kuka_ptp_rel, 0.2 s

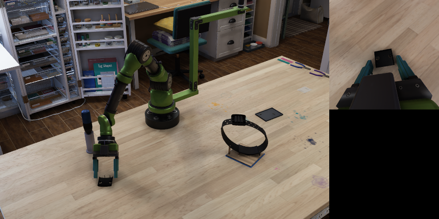R joints 52 38 -24 120 100 44 -148, 226 -421 780, 55 -38 -74, -56 -83 1, 69. Camera 1307 -844 1757, -72 47 -52, 56 83 -3

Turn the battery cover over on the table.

GRIP(53.6)
